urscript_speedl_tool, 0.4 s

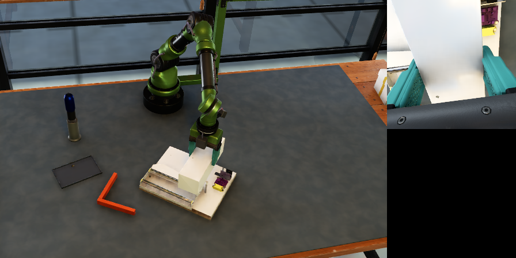R 111 1102 1064, 0 100 0, 91 0 -41, 70. Camera 1243, 5 68 73, 100 -7 0

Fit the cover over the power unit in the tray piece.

speedl(in_tool([-0.010, -0.004, 0.016, 0.00, 0.00, 0.06]), a=5)
rq_move(93)
